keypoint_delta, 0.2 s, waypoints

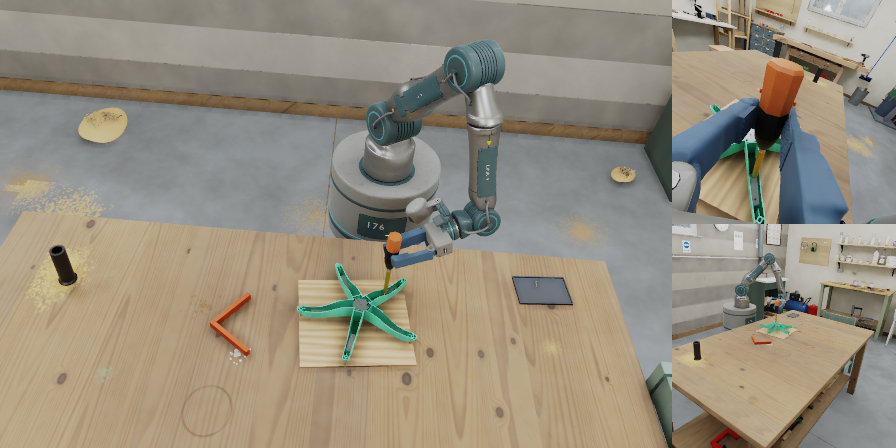R 193 1101 1036, -93 24 -27, -28 0 96, 31. Base. Camera 1283, 4 70 71, 100 -6 0

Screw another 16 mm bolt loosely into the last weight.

R500501500497500508502500491 B500500500
